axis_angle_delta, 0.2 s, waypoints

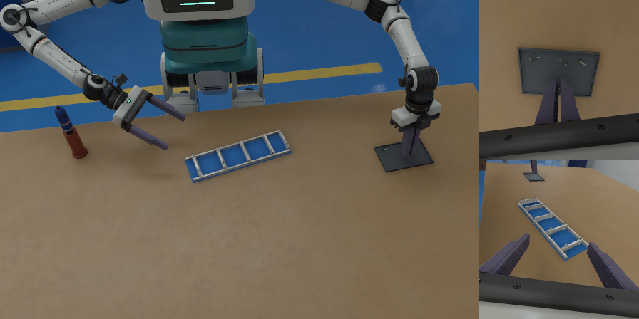R 391 -93 853, 33 85 -42, 93 -36 0, 109. L 453 598 793, 12 4 -99, -39 92 -1, 6. Base. Camera 1350 150 1920, -62 -3 -78, 1 100 -5

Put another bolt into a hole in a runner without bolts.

left position: -0.5 -2.0 0.8; rotation: -0.72 -0.13 0.68 5.5; gripper: 0.0
base: 0.0 0.0 0.0
